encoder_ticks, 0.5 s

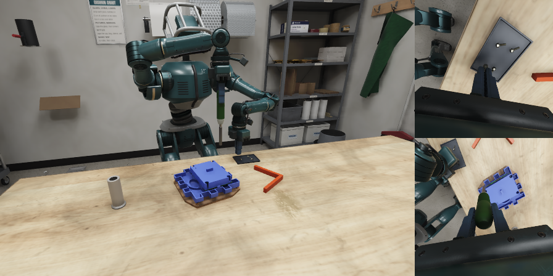R joints 114 16 -94 77 -68 98 -9, 483 -42 324, 0 0 -100, 95 -33 0, 30. L joints 61 33 -77 108 66 -94 -15, 402 102 41, 0 0 -100, 100 6 0, 3. Torso joints 347. Base. Camera 1174 -435 466, -84 41 -35, 44 90 -2
3347,2229,977,2927,1275,3158,1946,30,2744,2425,1173,3279,2803,981,1874,3,347,0,0,2048

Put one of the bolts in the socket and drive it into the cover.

3352,2174,990,2930,1288,3149,2005,0,2730,2455,1283,3305,2876,985,2109,0,347,0,0,2048
